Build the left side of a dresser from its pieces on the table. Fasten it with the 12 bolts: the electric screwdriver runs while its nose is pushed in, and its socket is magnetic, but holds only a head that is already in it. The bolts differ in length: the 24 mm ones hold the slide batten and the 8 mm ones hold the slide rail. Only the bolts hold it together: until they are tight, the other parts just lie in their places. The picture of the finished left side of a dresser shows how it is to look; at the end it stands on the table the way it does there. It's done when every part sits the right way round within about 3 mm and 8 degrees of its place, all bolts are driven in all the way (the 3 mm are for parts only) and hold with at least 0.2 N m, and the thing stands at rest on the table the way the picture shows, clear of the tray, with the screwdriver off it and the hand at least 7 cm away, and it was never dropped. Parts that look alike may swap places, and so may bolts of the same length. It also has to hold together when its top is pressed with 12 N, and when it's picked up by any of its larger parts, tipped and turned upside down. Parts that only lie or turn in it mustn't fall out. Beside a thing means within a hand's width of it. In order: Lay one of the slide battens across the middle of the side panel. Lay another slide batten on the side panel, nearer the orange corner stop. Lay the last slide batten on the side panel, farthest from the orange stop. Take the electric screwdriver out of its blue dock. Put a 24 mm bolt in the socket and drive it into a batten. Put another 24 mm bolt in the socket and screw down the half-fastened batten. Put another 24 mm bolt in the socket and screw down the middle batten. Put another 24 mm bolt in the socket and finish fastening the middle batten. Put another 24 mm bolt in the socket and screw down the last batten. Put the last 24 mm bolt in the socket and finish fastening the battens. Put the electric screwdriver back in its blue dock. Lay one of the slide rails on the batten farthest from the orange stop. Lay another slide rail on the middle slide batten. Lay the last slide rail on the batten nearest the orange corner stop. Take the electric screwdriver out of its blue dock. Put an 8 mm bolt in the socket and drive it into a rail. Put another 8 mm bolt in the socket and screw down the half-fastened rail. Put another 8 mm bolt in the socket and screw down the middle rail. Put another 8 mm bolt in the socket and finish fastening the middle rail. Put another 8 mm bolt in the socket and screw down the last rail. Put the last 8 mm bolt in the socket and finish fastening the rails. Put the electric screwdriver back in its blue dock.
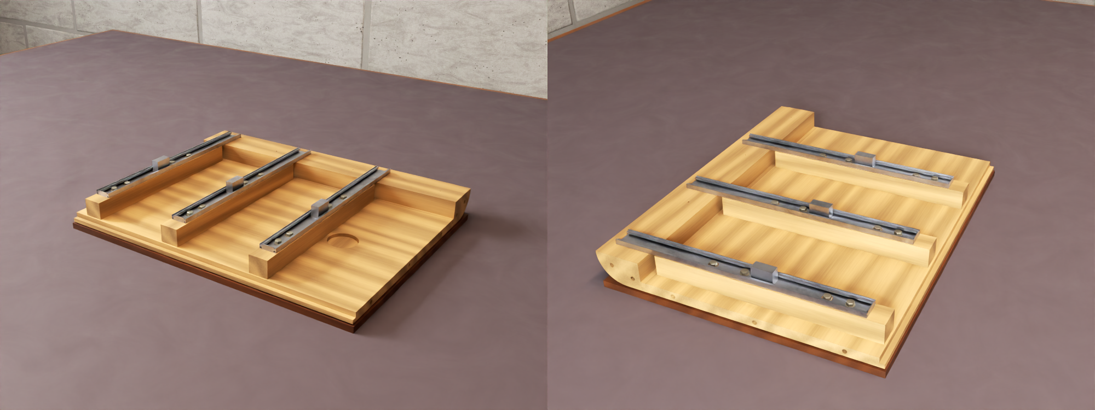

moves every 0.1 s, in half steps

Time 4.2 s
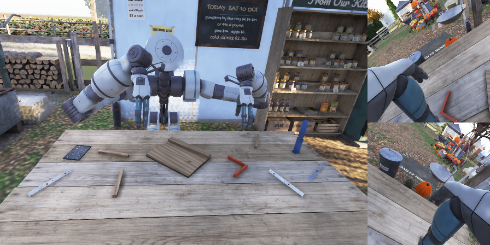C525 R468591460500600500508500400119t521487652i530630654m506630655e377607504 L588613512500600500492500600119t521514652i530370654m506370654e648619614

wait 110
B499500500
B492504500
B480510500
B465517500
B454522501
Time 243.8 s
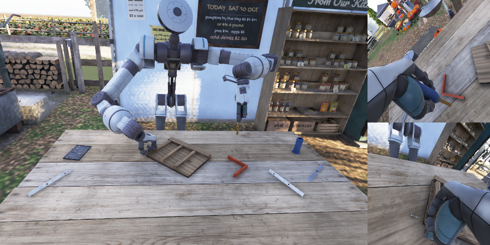C525 R461680523499600507567495574000t524544633i527572635m509554592e380626583 L592615529518598509508490599007t520462652i536425656m507443650e658558639

Li494523492m501505498
Lt506475492
Lm499504498
hold
Lm499503498
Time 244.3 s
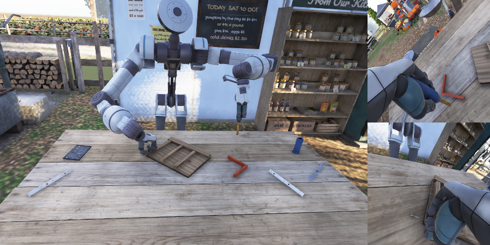C525 R461679523499600507567495574000t524544633i527572635m509554592e380626583 L592615529518598509508490599008t521462652i535424657m508444651e658558639

hold
hold
Li495524491
hold
hold
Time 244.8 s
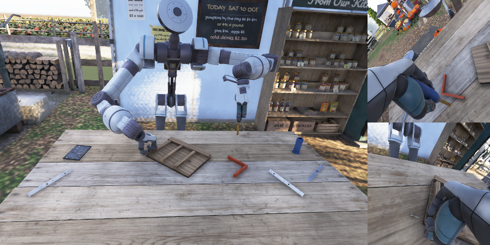C525 R461679523499600507567495574000t524544633i527572635m509554592e380626583 L592615529518598509508490599008t521462652i534424657m508444651e658558639

Lm500502499
hold
hold
Lt504474491
Li496525490
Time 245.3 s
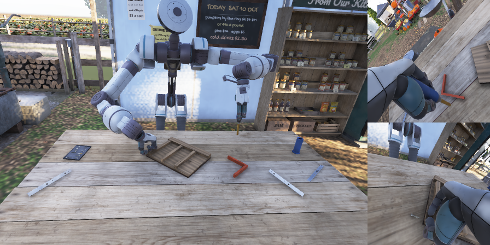C525 R461679523499600507567495574000t524544633i527572635m509554592e380626583 L592615529518598509508490599008t522462652i533424657m508444651e658558639

hold
hold
Lm500501499
hold
hold
Lm500501500
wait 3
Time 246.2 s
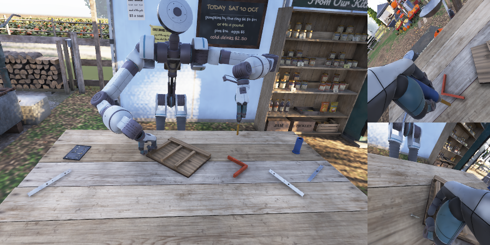C525 R461679523499600507567495574000t524544633i527572635m509554592e380626583 L592615529518598509508490599008t522463653i533424657m508445651e658558639

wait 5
Li496526490
hold
Lm499500500
hold
hold
Lm501499501
Lt505474492
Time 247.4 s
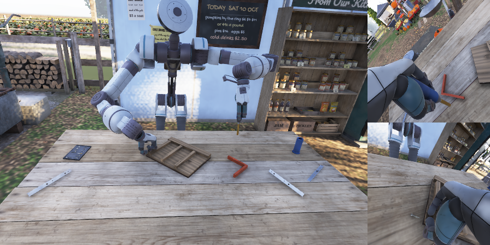C525 R461679523499600507567495574000t524544633i527572635m509554592e380626583 L592615529518598509508490599007t521462652i533424657m507444651e658558639

hold
hold
Lm500501499
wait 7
Lt506474491
hold
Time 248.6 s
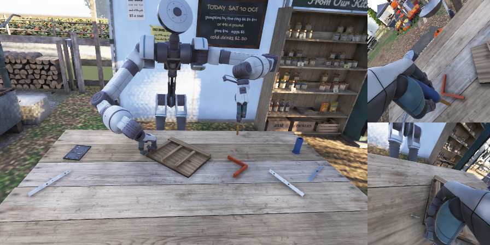C525 R461679523499600507567495574000t524544633i527572635m509554592e380626583 L592615529518598509508490599008t522462653i533424657m508444651e658558639

hold
Lm499500500
R499498502
R499490502 Li496527489
R499484504500498500500i499500500 Lm501499501
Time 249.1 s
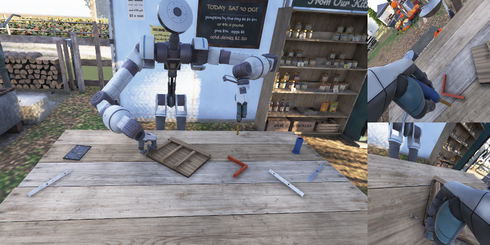C525 R461678523499600507567496574000t524544633i527572636m509554592e380626583 L592615529518598509508490599008t521462653i534424657m507444651e658558639

R498484506500494500500i500500499
R497488507500490500500i500500499
R498492506500488500500i500499500
R498494506500488500500i500500501 Lm500501499
R500498506500488500500
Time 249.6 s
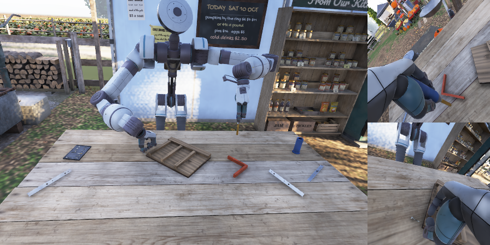C525 R461676524498600507561496579000t524544633i527571635m509554592e380624582 L592615529518598509508490599008t521462653i534424657m508443652e658558639

R499498508500488500500e499492493
R500498506500490500500e493486491
R499498504500494500500 Le500492500
R499500504
hold
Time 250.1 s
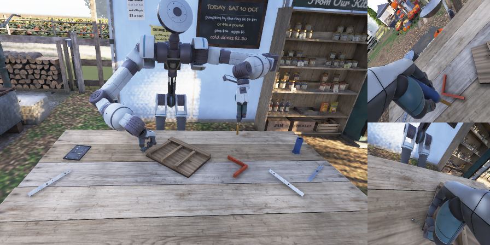C525 R460676526498600506555496583000t524544633i527572636m509554592e379622580 L592615529518598508508490599008t521462653i534424657m508443652e658557639

Lt507475491
hold
Lm500500501
hold
hold
Re495488491
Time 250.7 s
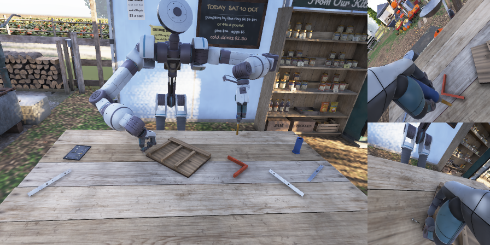C525 R460676526498600507555496583000t524544633i527572636m509554592e379622580 L592615529518598509508490599008t522462653i534424657m508444652e658557639

R500500500500498500500e483468483
Re477450476
R498498499500500500500e477444476
Re479442477 Lt507474492
Re482442476
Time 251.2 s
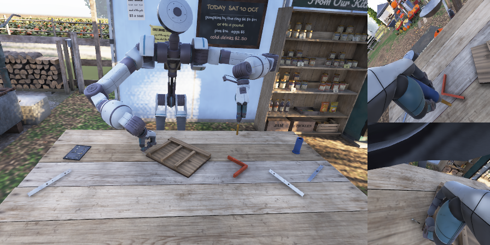C525 R460676526497600506555496583000t524544633i527572636m509554592e374611575 L592615529518598509508490599008t522463653i534424657m508444652e658557639

Re484442476
Re488442476 Lm500499500
Re490444477
Re493444476
Re496444477
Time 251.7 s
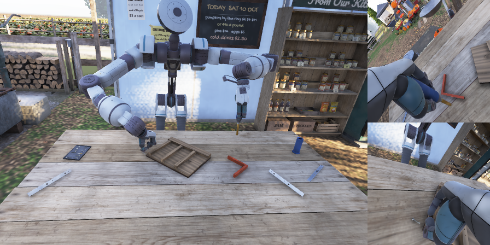C525 R460676526497600506555496583000t524544633i527572636m509554592e371596569 L592615529518598509508490599008t523463653i534424657m508444652e658557639

Re501442477
Re503442477
Re504444478
Re507444477
Re511444478
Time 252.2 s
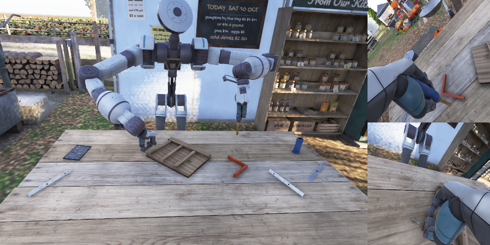C525 R460676526498600506555496583000t524544633i527572636m509554592e372581563 L592615529518598509508490599008t522462653i534424657m508443652e658557639

Re513448479
hold
hold
hold
hold
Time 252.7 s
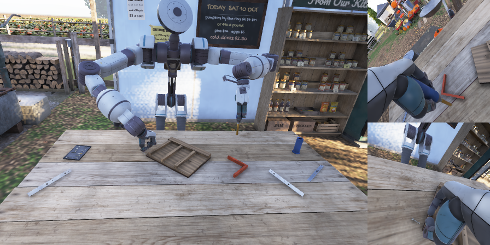C525 R460676526498600507555496583000t524544633i527572636m509554592e374575560 L592615529518598509508490599008t522462653i534424657m508443652e658557639

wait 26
Lt507475491
hold
Lt507475492
hold
hold
hold
hold
hold
hold
hold
hold
hold
hold
hold
hold
hold
hold
hold
R497504501
R491516507
R483528510500502500500e491506507
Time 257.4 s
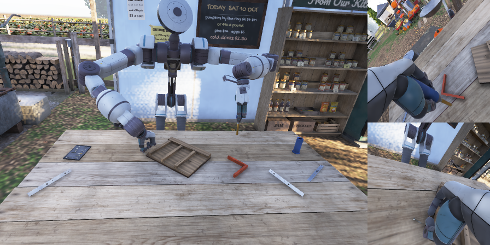C525 R459678527498600507555496583000t524544633i527572636m509554592e374575561 L592615529518598509508490599008t522462653i534424657m508443652e658557639

R478536513
R477534510500502500500
R484528509500502500500
R491518505
R497512503
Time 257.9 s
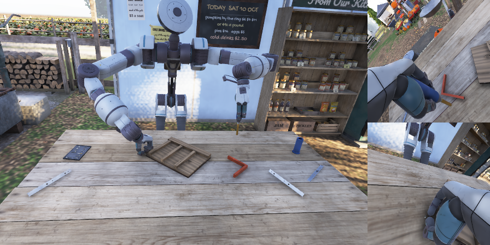C525 R455685528498600507557496582000t524544633i527572636m509554592e371578563 L592615529518598509508490599008t522462653i534424657m508443652e658557639

R500510500
hold
hold
hold
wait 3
Lt508475492
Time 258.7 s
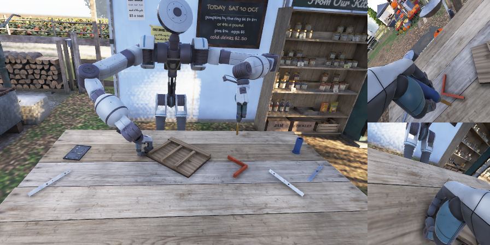C525 R455686528498600507557496582000t524544633i527572636m509554592e372579563 L592615529518598509508490599008t522462653i534424657m508443652e658557639

R500502500
hold
Lt507475492
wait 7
Rt501501500
Ri500500499
hold
hold
Rt500499500
Ri500500501
R500502500
hold
hold
hold
Rt499500500
hold
hold
Rt500501500i500499500
Rt500504500i500496500
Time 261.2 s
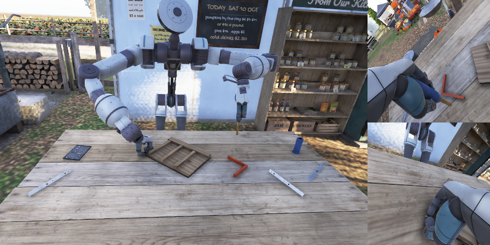C525 R455686528498600507557496582000t524545633i527571635m509554592e372579563 L592615529518598509508490599008t523463653i534424657m508443652e658557639

Ri500495500
Rt500504500i501495500
Rt500504500
Rt500500499i500499500
Rt500502499i500498499m500500497
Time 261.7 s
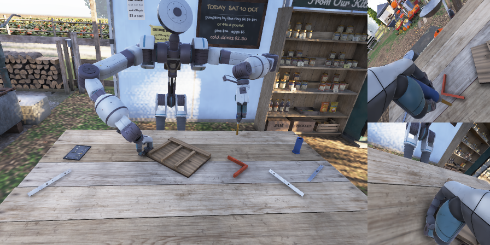C525 R455686528498600507557496582000t524550633i528566635m509554592e372579563 L592615529518598509508490599008t523463653i534424657m508443652e658557639

R498500499m500499496
R498498499i501497499
Rm500500496
R500496500m500500496
R500496500t501502499i500498499m500500496
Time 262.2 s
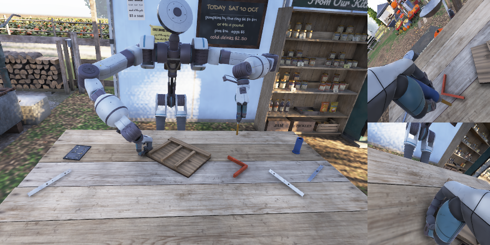C525 R455686528498600507557496582000t524549633i528565635m509554586e372579563 L592615529518598509508490599008t523463653i534424657m508443652e658557639

R500496500m500500497
R500498500m500501497
Lt506475492
hold
Rm500501499
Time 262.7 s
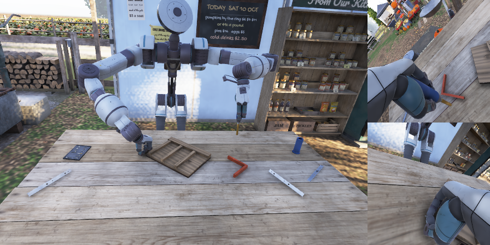C525 R455685528498600507557496582000t524549633i528565635m509554582e372579563 L592615529518598509508490599008t522463653i534424657m508443652e658557639

hold
hold
hold
hold
hold
hold
hold
hold
hold
hold
hold
hold
hold
Lt507476492
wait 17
Li496526490
hold
hold
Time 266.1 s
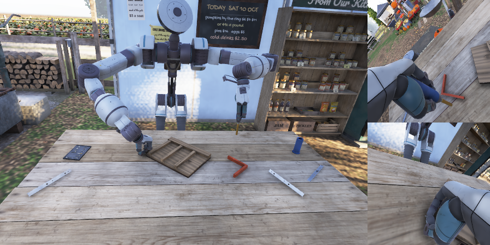C525 R455685528498600507557496582000t524549633i528565635m509555582e372579563 L592615529518598509508490599008t522462653i537425656m508443652e658557639

Li493524490m500501499
Lt508476492
hold
Li493525490
hold
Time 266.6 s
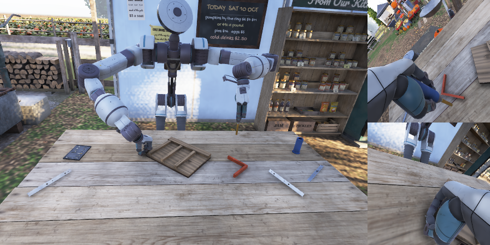C525 R455685528498600507557496582000t524549633i528565635m509555582e372579563 L592615529518598509508490599008t522462653i537425656m508443652e658557639

hold
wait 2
Lm500500501
hold
Lt509475492
Lm500500499
